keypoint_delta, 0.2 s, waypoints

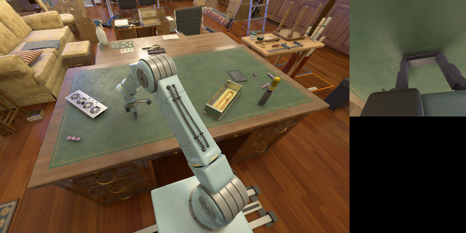R -232 636 548, 0 100 -1, -49 1 87, 51. Base. Camera 1415, 0 76 65, 100 0 0

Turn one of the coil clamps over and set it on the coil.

R506488500495501510504500494 B500500500
